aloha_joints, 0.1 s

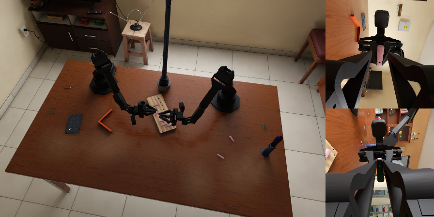R joints 43 24 109 122 60 -51, 349 5 176, 0 100 0, 0 0 100, 10. L joints 35 22 112 115 65 -49, 372 44 175, -1 -100 -1, 0 -1 100, 26. Camera 1114 200 1395, -54 -10 -83, -18 98 -1
[0.618, 0.382, 1.950, 2.015, 1.135, -0.855, 0.40, 0.753, 0.414, 1.896, 2.129, 1.044, -0.895, 0.15]

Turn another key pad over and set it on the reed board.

[0.630, 0.388, 1.933, 2.021, 1.121, -0.856, 0.40, 0.753, 0.414, 1.896, 2.129, 1.044, -0.895, 0.00]
